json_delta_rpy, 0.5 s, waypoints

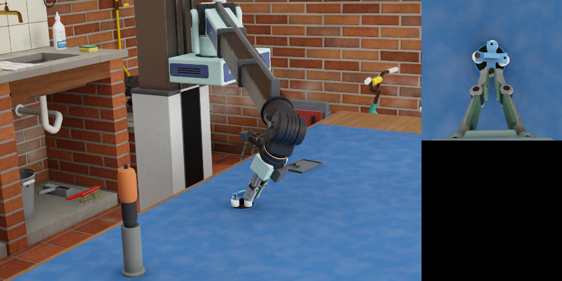R 607 -705 801, -54 16 -83, 17 98 8, 8. Base. Camera 1478 -2152 1379, -55 80 -25, 83 56 -4

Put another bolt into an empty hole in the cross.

{"arm": {"position": {"x": -1.0, "y": -1.5, "z": -4.9}, "rotation": {"roll": -0.4, "pitch": -0.6, "yaw": 0.0}, "grip": 0.00}, "base": {"forward": 0.0, "left": 0.6, "turn_left": 0.0}}
